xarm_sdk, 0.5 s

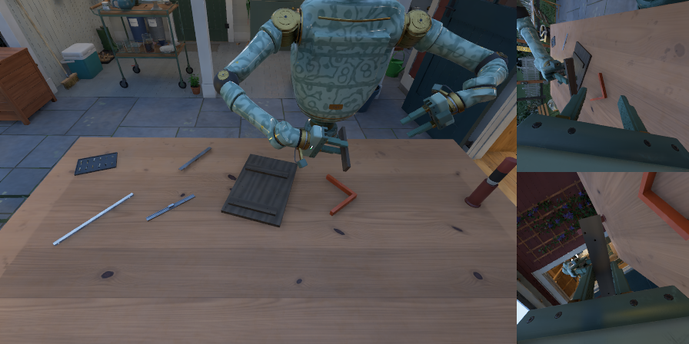R 470 -58 167, 2 98 -21, -26 -20 -94, 29. L 413 174 210, 0 -75 -66, 0 66 -75, 57. Base. Camera 1137 -340 690, -72 1 -69, 0 100 1
right.set_servo_cartesian([469.9, -57.7, 166.6, -102.8, 14.4, -4.3])
right.set_gripper_position(224)
left.set_servo_cartesian([412.7, 173.9, 210.4, -131.0, 0.0, 179.8])
left.set_gripper_position(441)
base.move(0.0, 0.0, 0.0)

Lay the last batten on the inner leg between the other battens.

right.set_servo_cartesian([486.3, -141.6, 133.4, -137.5, 33.4, -31.9])
right.set_gripper_position(147)
left.set_servo_cartesian([410.9, 272.9, 237.3, -170.6, -0.5, 180.1])
left.set_gripper_position(464)
